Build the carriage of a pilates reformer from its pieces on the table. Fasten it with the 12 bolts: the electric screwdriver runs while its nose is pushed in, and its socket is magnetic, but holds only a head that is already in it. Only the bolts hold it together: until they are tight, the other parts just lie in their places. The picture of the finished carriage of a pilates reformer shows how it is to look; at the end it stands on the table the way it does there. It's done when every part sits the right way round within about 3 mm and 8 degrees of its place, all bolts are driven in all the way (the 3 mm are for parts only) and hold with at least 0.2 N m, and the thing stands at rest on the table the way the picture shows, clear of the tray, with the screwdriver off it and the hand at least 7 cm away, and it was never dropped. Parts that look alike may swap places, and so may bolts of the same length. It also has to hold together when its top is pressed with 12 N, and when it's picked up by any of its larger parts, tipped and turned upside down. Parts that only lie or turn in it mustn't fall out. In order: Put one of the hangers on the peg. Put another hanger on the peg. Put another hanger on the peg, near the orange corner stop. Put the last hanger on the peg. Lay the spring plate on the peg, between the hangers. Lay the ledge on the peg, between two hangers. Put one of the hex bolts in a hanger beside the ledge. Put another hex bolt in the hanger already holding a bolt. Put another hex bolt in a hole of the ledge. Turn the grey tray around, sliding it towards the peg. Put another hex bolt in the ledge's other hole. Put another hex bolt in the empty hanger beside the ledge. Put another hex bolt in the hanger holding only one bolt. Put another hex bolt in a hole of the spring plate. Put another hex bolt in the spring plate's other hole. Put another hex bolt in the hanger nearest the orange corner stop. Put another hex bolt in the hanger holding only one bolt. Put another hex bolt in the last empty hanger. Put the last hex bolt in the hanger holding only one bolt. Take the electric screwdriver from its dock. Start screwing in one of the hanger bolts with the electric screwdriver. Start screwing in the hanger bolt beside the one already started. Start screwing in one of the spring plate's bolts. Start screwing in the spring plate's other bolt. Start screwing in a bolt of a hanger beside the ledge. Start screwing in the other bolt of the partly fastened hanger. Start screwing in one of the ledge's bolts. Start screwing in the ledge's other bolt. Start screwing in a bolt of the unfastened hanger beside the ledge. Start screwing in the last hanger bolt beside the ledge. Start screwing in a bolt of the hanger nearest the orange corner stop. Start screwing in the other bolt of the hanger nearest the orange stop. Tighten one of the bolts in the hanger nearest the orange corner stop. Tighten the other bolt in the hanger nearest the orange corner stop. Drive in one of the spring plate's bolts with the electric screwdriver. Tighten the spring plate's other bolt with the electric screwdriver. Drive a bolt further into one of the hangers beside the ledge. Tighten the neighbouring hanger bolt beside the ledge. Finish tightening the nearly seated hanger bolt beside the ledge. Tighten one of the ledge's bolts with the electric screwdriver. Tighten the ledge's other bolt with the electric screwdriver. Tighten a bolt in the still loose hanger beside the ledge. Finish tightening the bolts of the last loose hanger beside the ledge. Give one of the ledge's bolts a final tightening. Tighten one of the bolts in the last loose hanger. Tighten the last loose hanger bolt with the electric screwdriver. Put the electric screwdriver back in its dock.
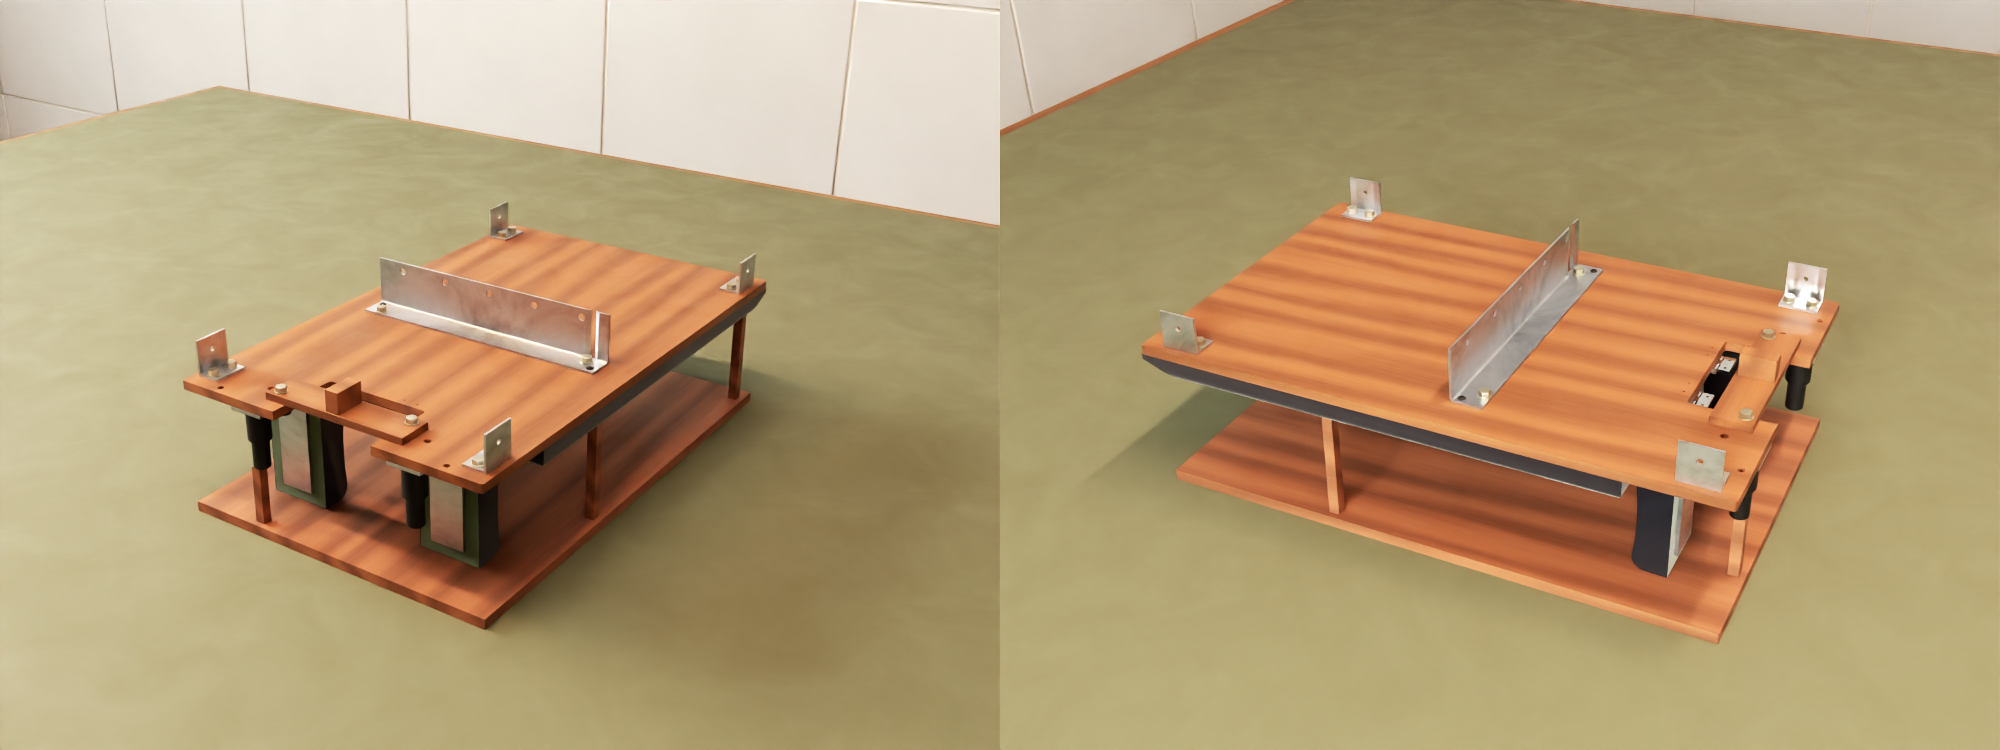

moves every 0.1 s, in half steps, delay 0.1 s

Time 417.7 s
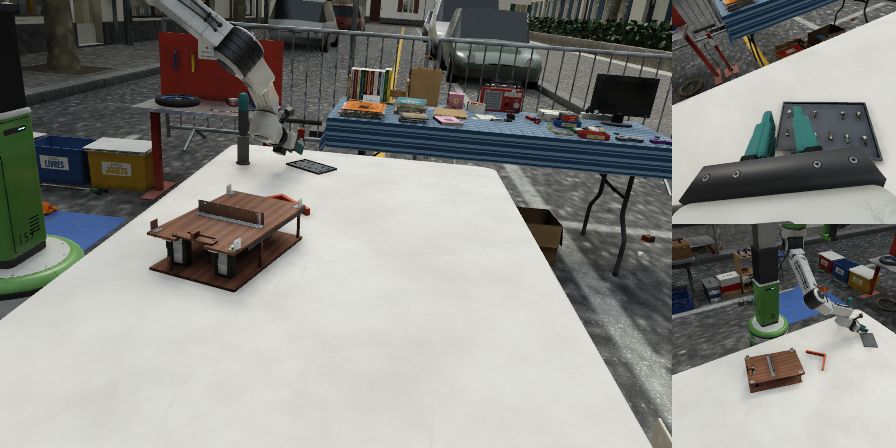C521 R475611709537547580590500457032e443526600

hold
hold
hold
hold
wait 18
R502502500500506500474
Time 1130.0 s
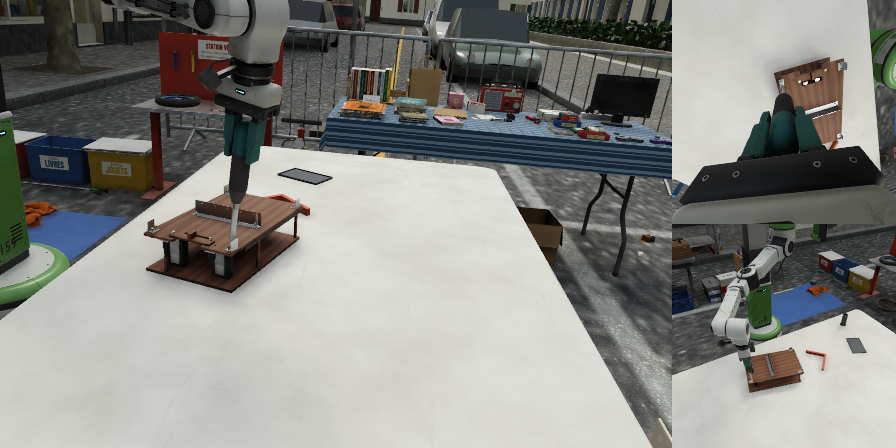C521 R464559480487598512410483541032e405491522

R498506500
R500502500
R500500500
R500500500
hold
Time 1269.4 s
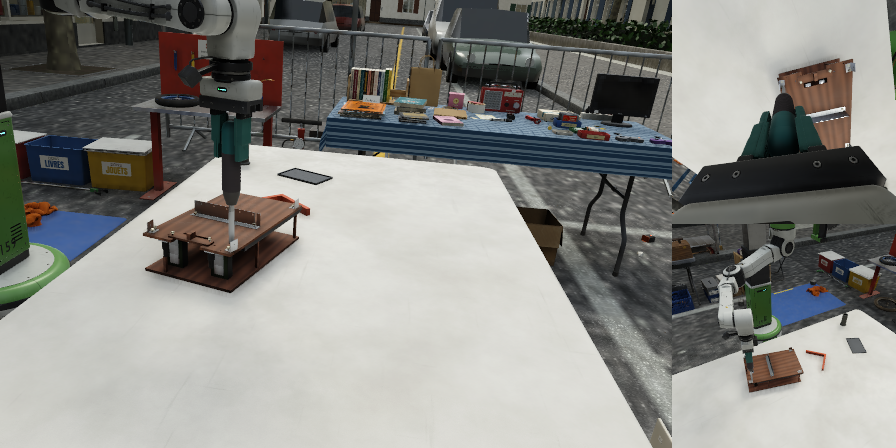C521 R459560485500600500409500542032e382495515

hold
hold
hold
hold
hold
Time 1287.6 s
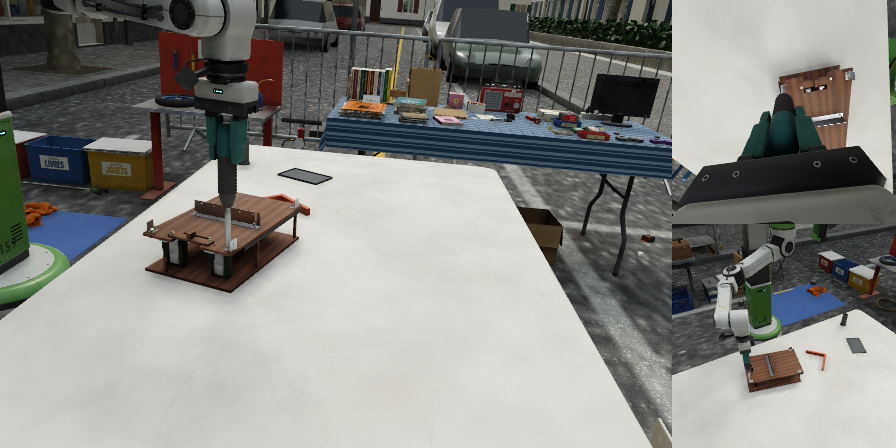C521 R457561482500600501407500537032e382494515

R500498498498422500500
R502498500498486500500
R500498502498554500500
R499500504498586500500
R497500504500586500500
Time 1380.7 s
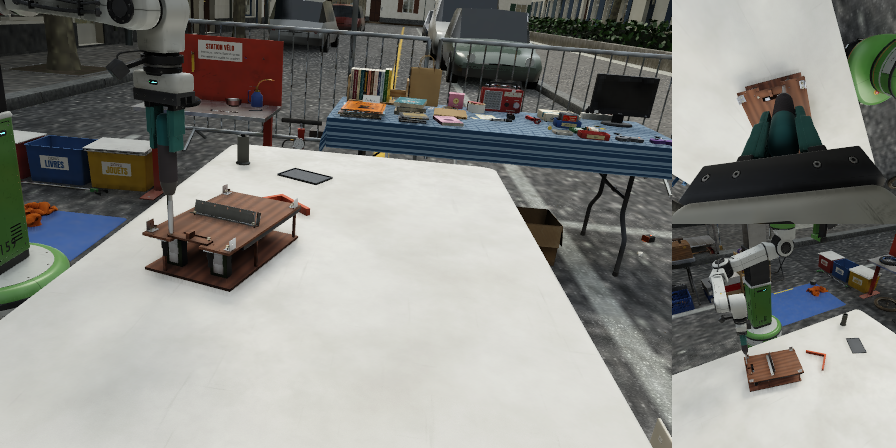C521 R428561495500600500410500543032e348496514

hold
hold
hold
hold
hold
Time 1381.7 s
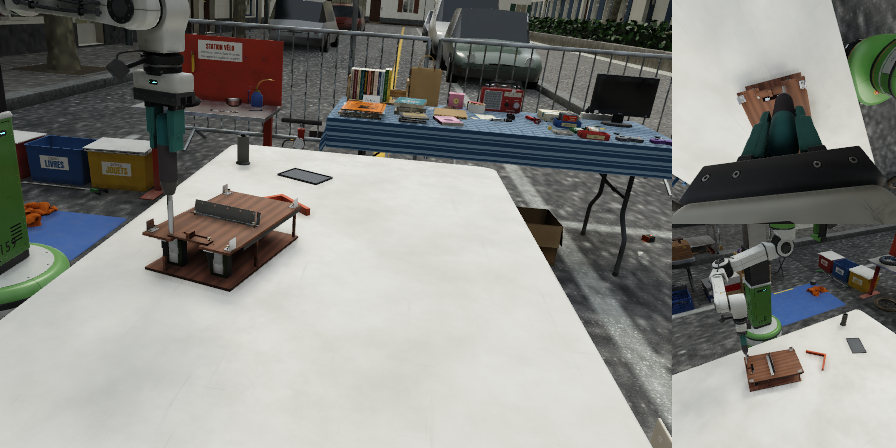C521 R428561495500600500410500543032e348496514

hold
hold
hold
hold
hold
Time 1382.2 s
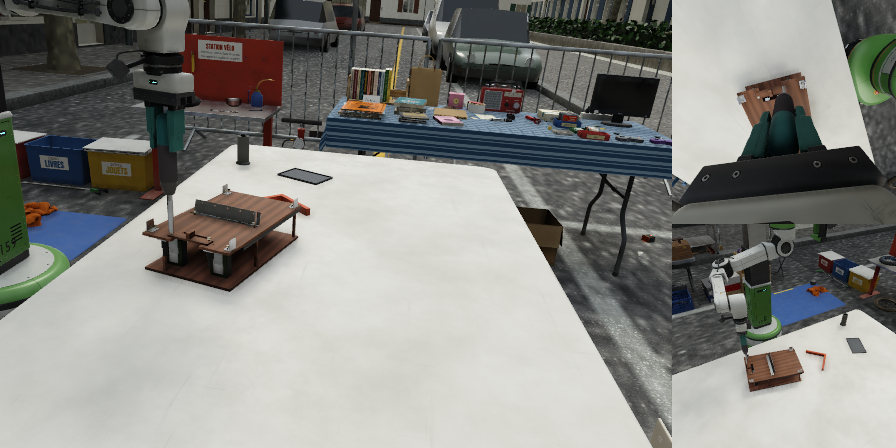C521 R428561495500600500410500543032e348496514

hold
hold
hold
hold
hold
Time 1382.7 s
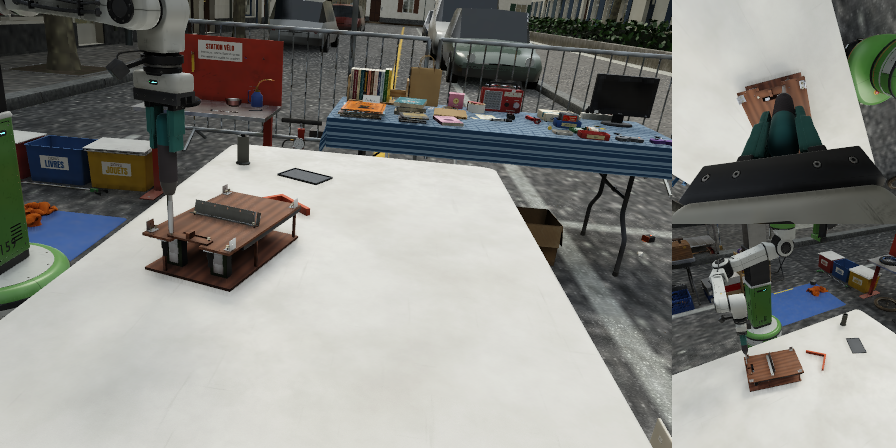C521 R428561495500600500410500543032e348496514

hold
hold
hold
hold
hold
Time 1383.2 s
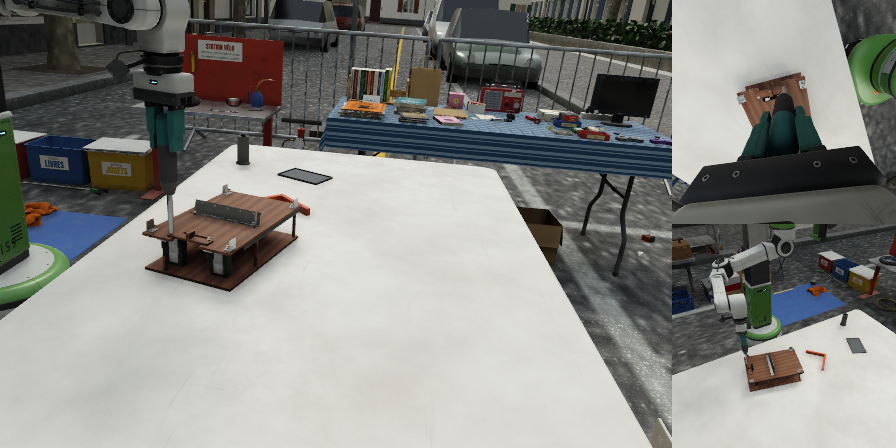C521 R428561495500600500410500543032e348496514

hold
hold
hold
hold
hold
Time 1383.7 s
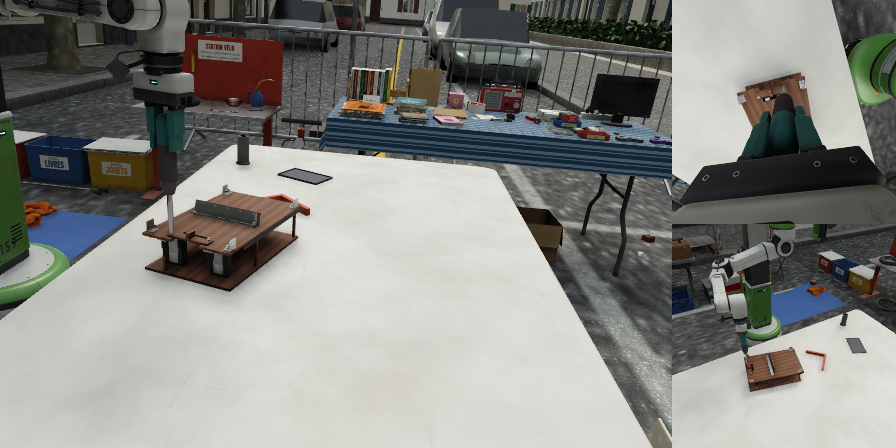C521 R428561495500600500410500543032e348496514

hold
hold
hold
hold
hold
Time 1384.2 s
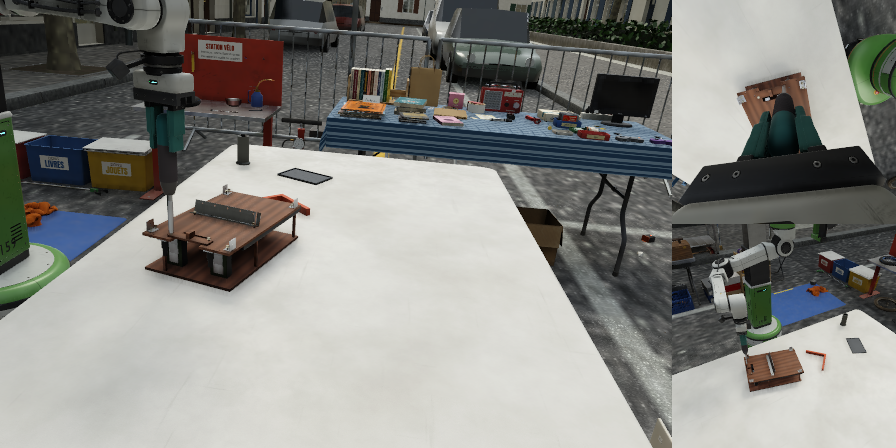C521 R428561495500600500410500543032e348496514

hold
hold
hold
hold
R500496500
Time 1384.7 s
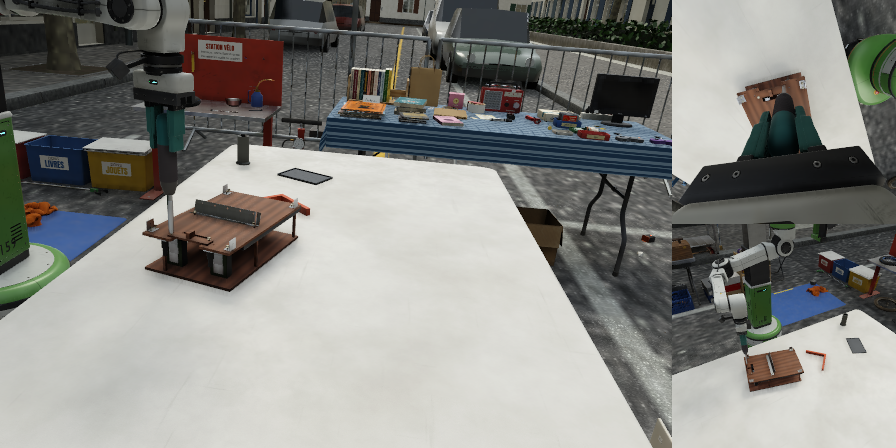C521 R428561495500600500410500543032e348496514

R500490500
R498482500
R498474502e496496499
R495476503
R491482507
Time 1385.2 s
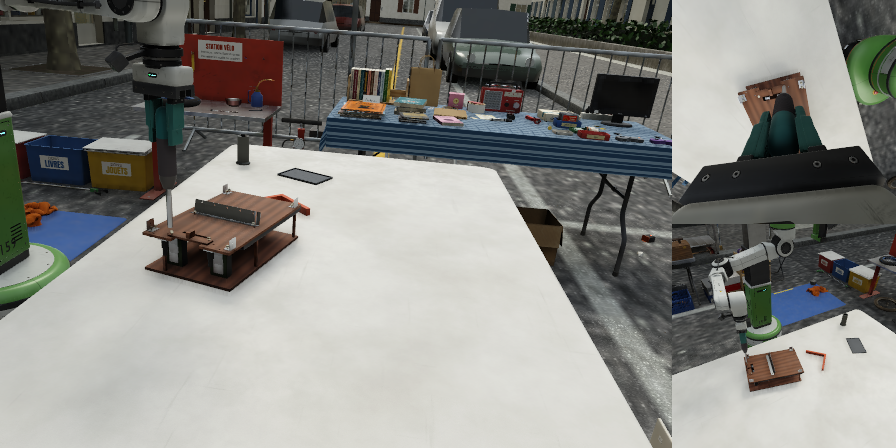C521 R428557495500600500410500543032e348495514

R480488513
R471492517
R466496522
R466498522
R473498518
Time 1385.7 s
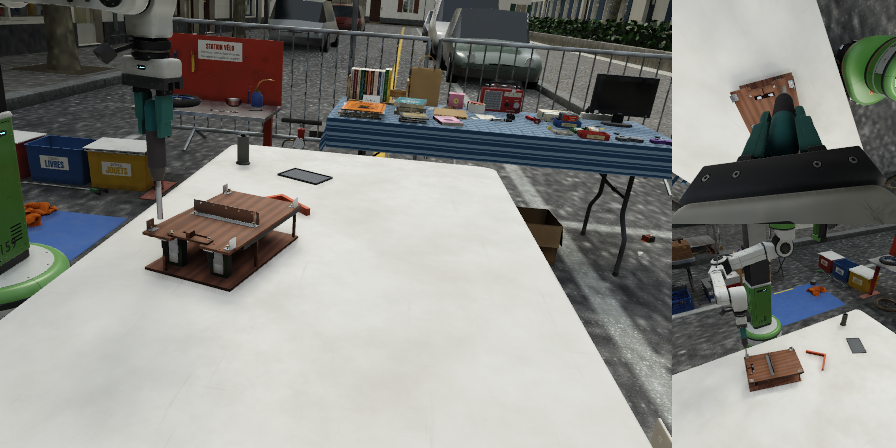C521 R421556499500600500410500543032e341495515

R482498511
hold
R498498502
hold
hold
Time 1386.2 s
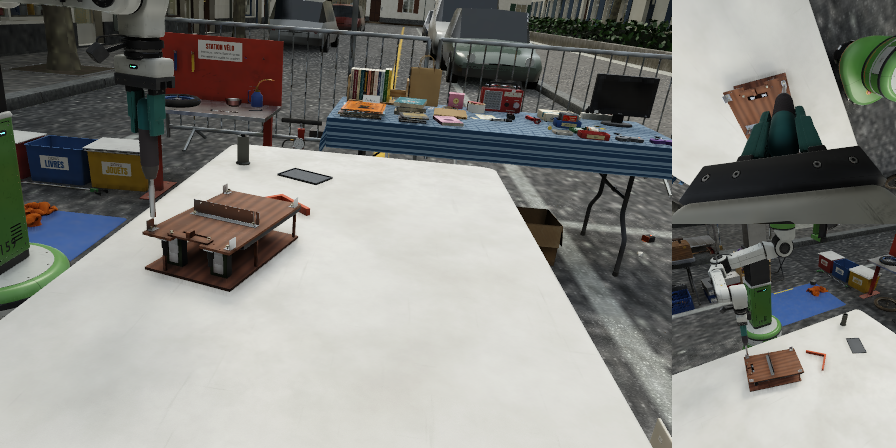C521 R418556501500600500410500543032e337495517

R500496500
hold
hold
hold
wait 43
R499498504496500499500
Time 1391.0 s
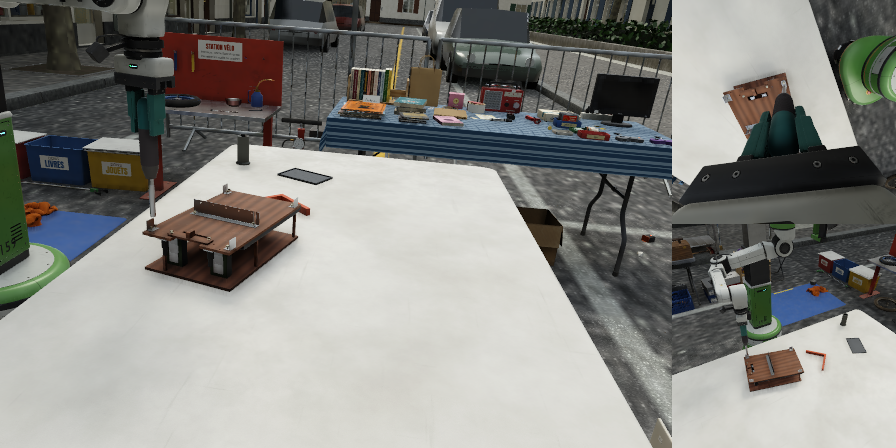C521 R418556501500600500410500543032e337495517

R497500516484500499500
R496504526476500500500
R496512534474500499500
R498516532478500498500
R499516518
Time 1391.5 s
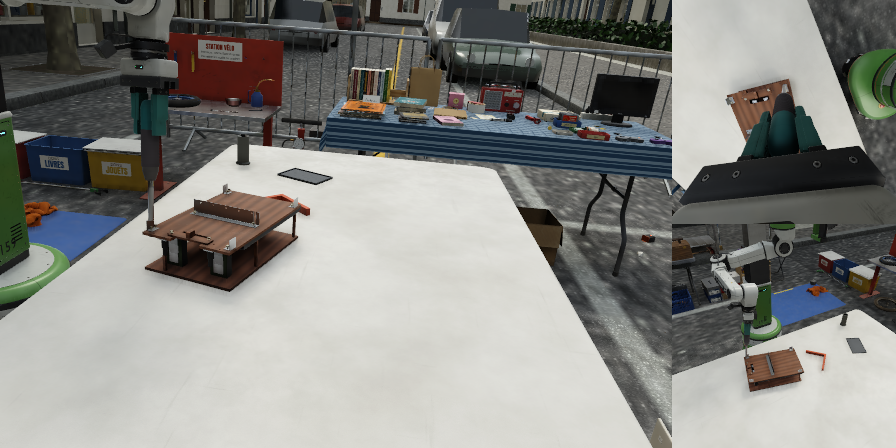C521 R417557506500599484410507542032e335494517

R497512506
R498506500
R498502500
R500502500
R500500500498500500500
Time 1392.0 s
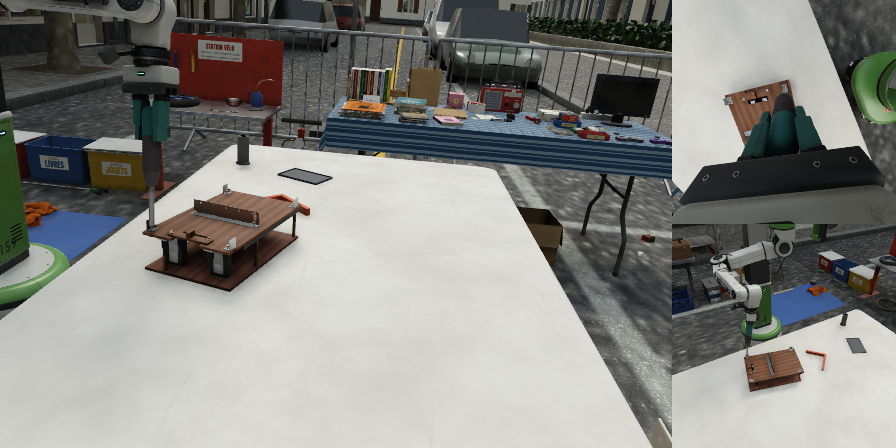C521 R417561508501598480410509542032e334496518

R500498500
hold
hold
hold
hold
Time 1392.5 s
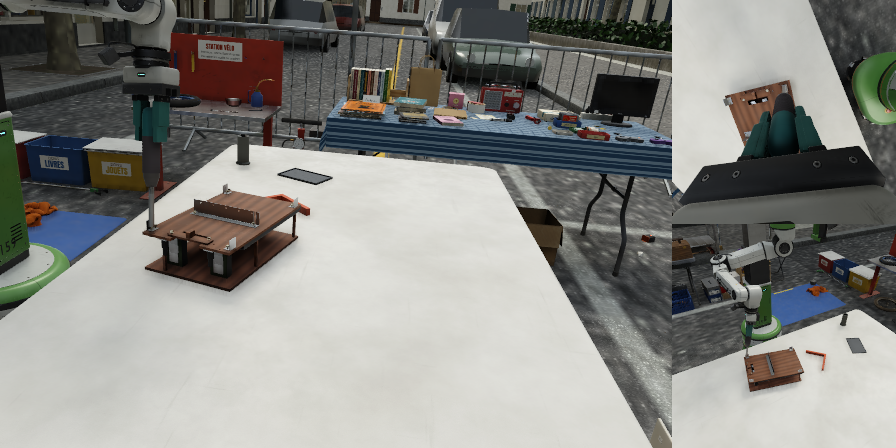C521 R417561508501598479410510542032e334496518

hold
hold
R500498502
R502500502
hold
hold
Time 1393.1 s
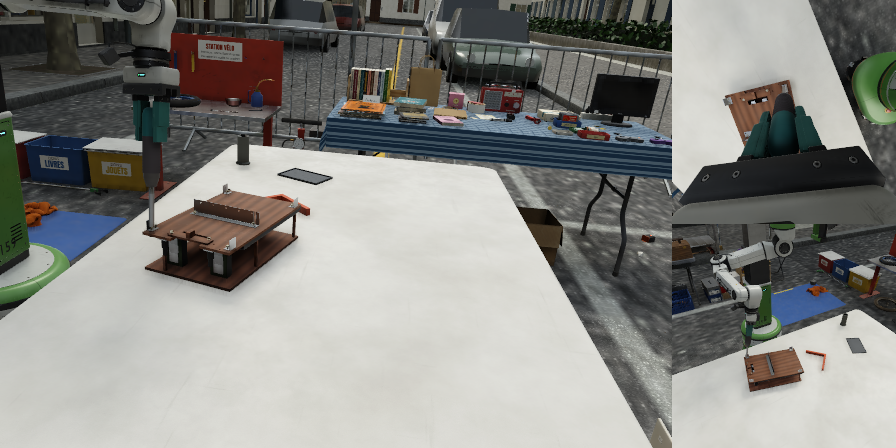C521 R417561508501598479410510542032e334496518

hold
hold
hold
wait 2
R501498496502500498500
R502496486508500499500
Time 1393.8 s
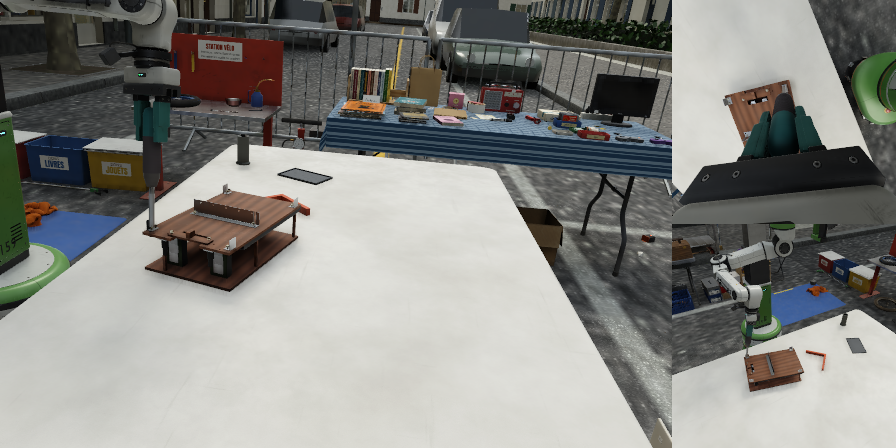C521 R417561508501598479410509542032e335496518

R504494476514500500500
R503494470516498499500
R501496470518498499500
R502496468516500499500
R503498472514500498500
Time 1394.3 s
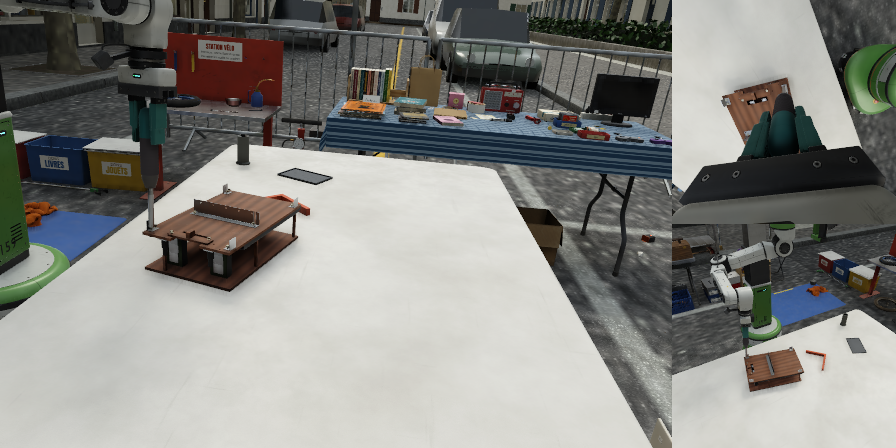C521 R417561503500600491409503542032e336496517

R503498484
hold
hold
hold
R500500498
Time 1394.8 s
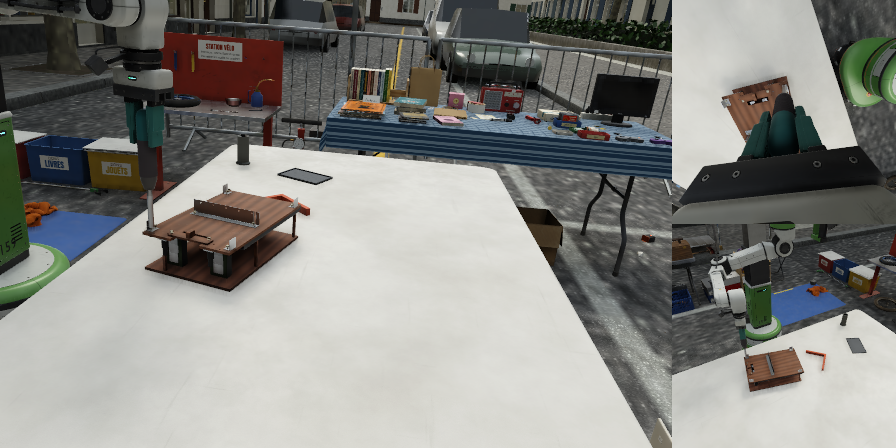C521 R418560499499600500409499542032e338497517

hold
R500500498498496498500
R498500498498466498500
R496500497498430498500
R498500500498412500500
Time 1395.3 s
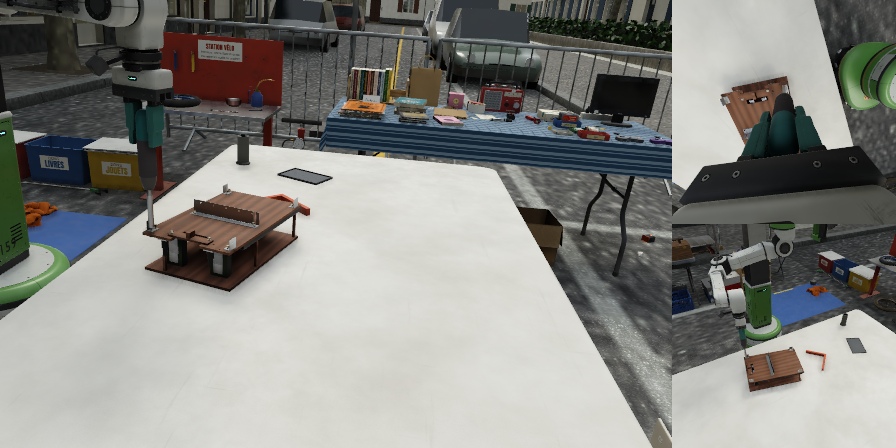C521 R418560499500600501405500532032e338496517

R500500502498416500500
R499500504500476500500
R497500504500550500500e500514502
R498500502500586500500
R498500500500588500500
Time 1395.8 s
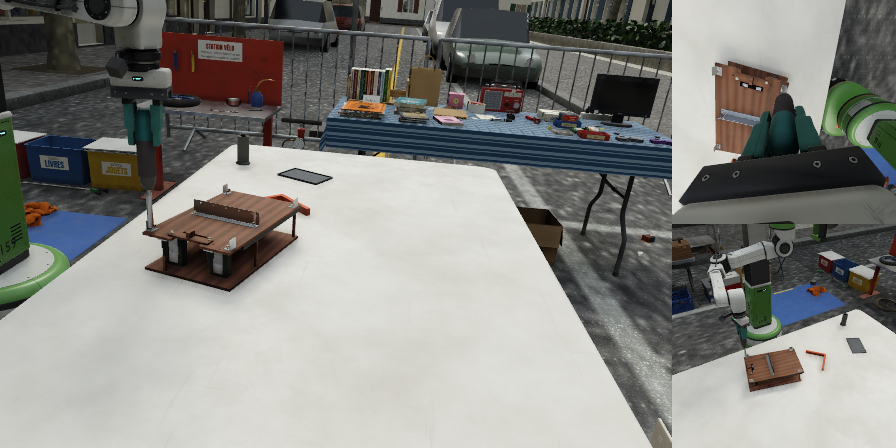C521 R417560499500600500400500492032e337495516

R498498500500558500500
R498496500498526500500
R500494498498538500500
R500496498500566500500
R502500500500554500500
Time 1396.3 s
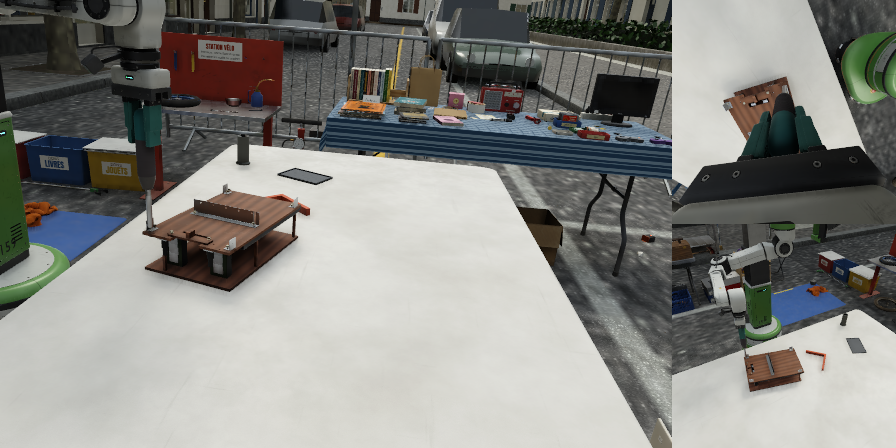C521 R417560499500600500412500547032e336497517

R502502502500518500500
R502502502500468500500
R500502500500432500500
R498498500500446500500
R498496500500484500500
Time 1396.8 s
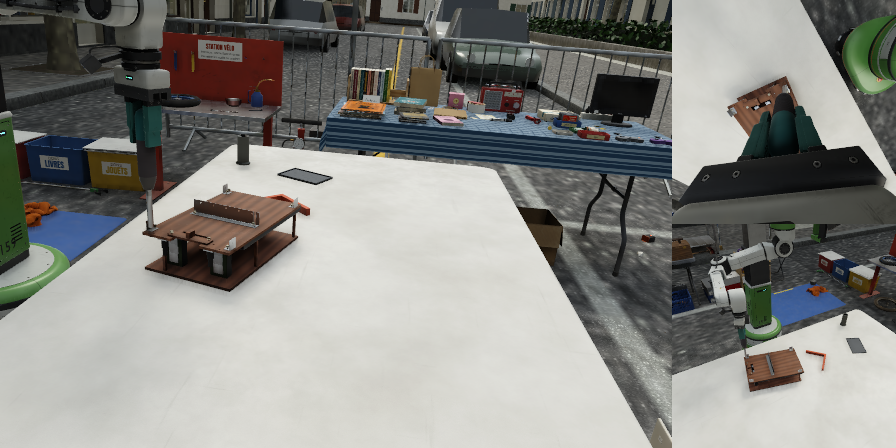C521 R417560499500600500418500557032e337497517

R498494500500532500500
R500494500500566500500e499516504
R500498500500554500500
R500502500500518500500
R500502498500468500500
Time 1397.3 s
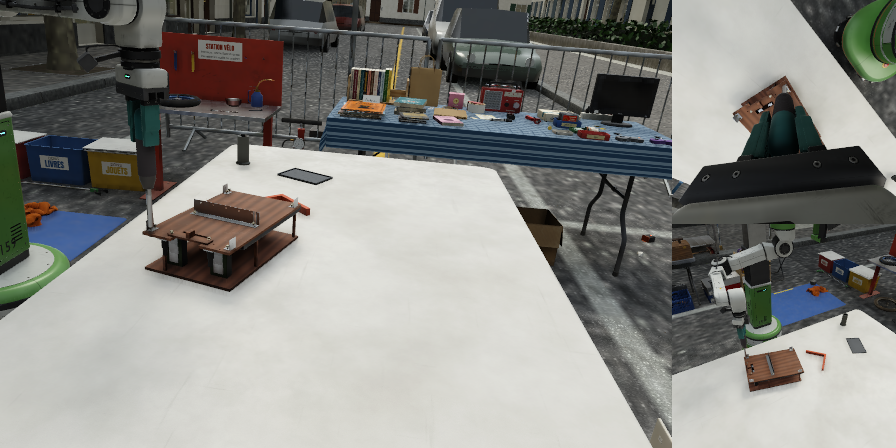C521 R417560499500600500428500570032e337498517

R500500500500432500500
R500500500500446500500
hold
R500500500500496500500
hold
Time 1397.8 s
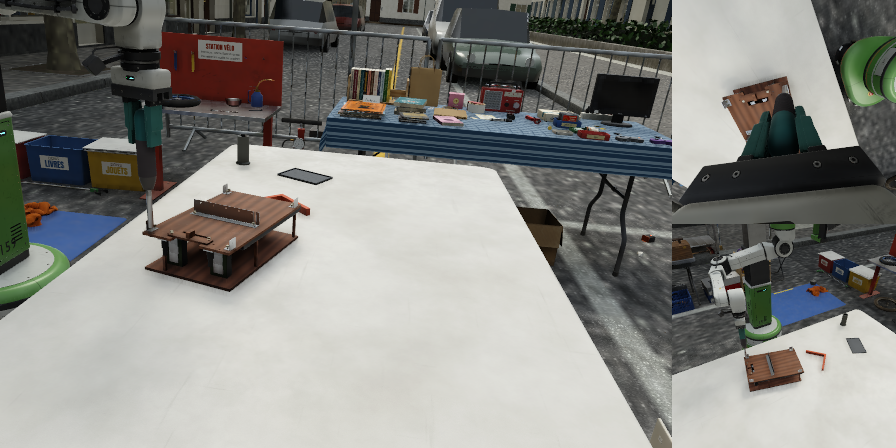C521 R417560499500600500410500543032e337497517

hold
hold
hold
R500500500500484500500
R500500502500446500500
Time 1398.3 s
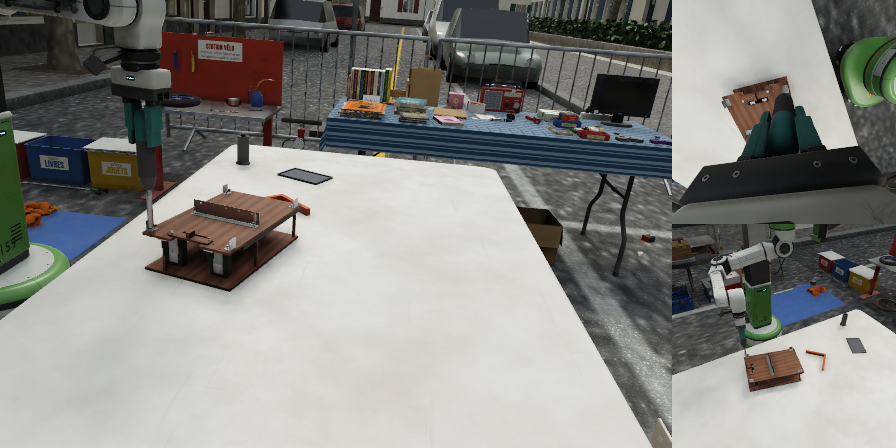C521 R417560499500600500409500542032e337497517

R502500502498418500500
R500498500498408500500
R498498498500442500500
R498498498500516500500
R498500498498572500500
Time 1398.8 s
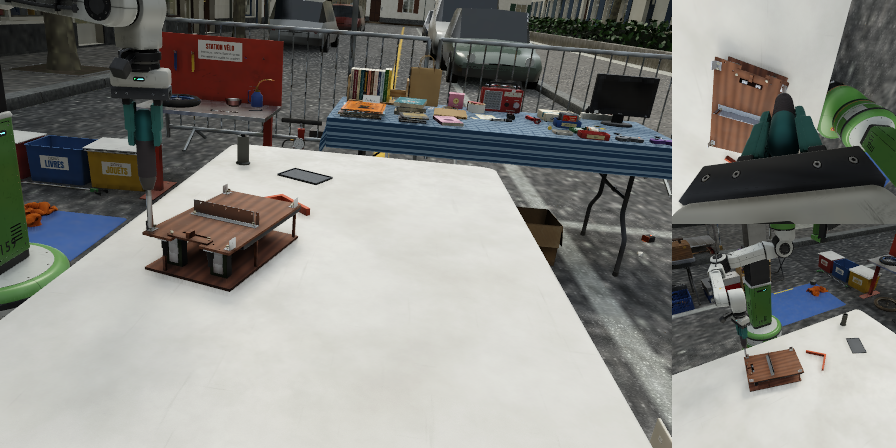C521 R417560499500600501401500484032e337494516

R500500498498590500500e499518504
R500498498500576502500
R502496498500540502500
R502496500498528500500
R500496502498554500500
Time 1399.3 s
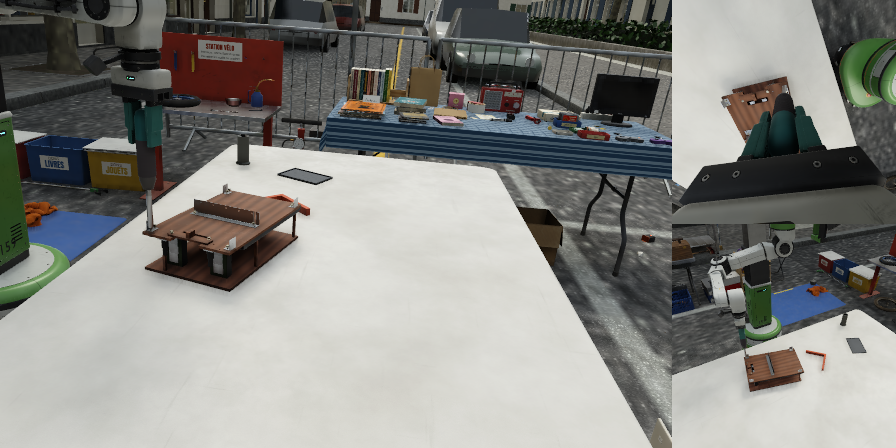C521 R417560499500600501409500541032e337496517

R499498504500564500500
R500502502500536500500
R498502500500492500500
R498502500500448500500
R498502498500436500500
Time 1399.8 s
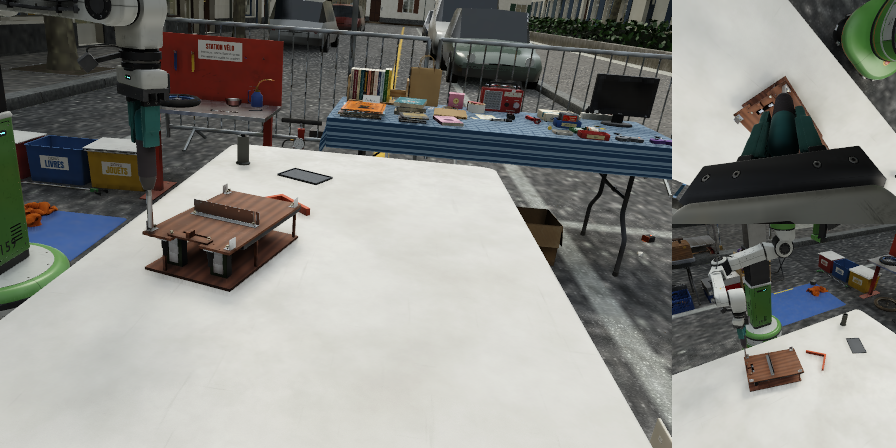C521 R417560499500600500426500567032e337498517

R500498498500462500500
R502496498498506500500
R502496500498552500500
R500498502500564500500e499516504
R500500502500538500500
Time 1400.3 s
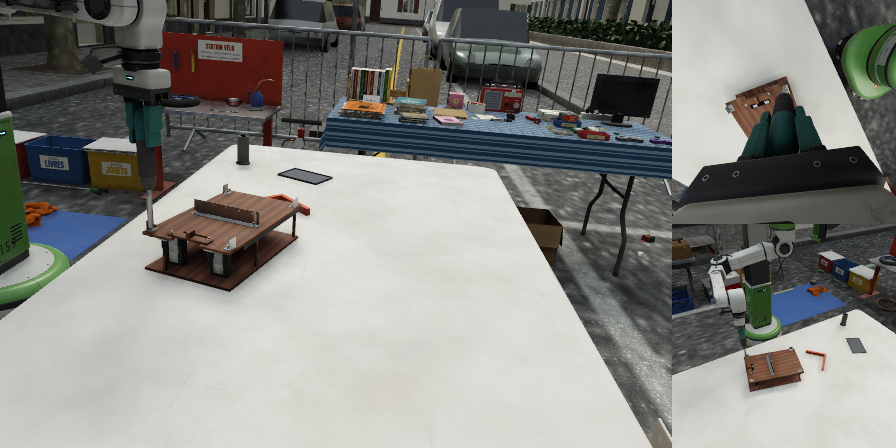C521 R417560499500600500419500558032e337497517

R500502502500494500500
R500502500500448500500
R498502500500436500500
R500502500498462500500
R500500500498488500500
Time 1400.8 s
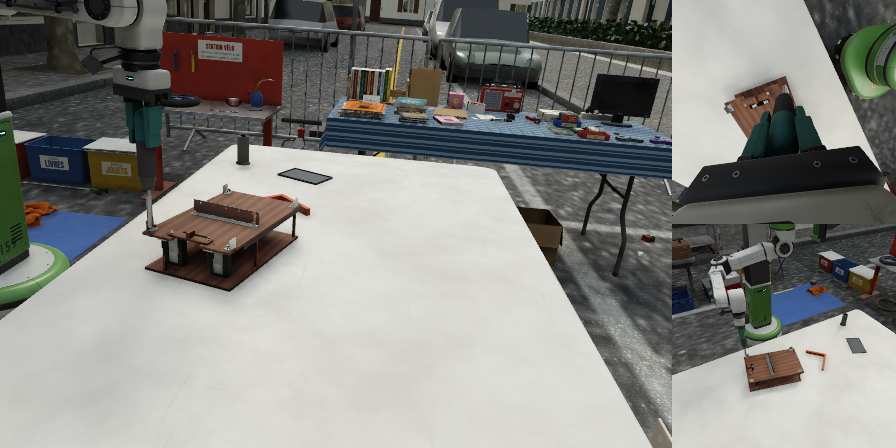C521 R417560499500600501412499547032e337497517

hold
hold
hold
hold
hold
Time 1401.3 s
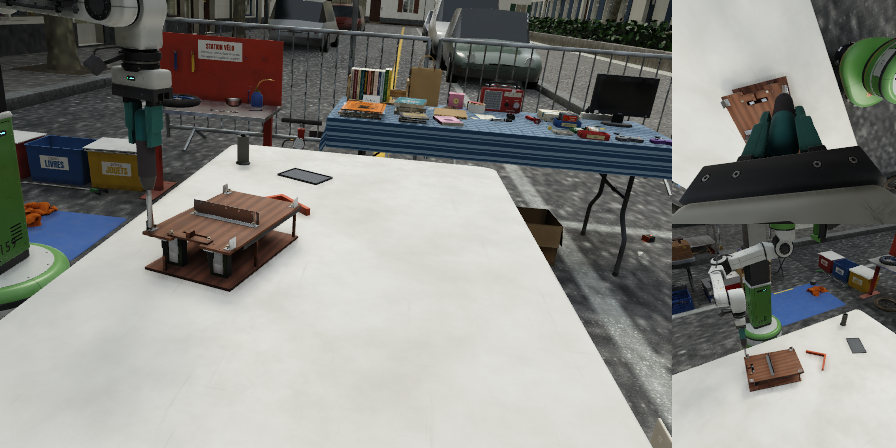C521 R417560499500600500409500542032e337496517

hold
hold
hold
hold
hold
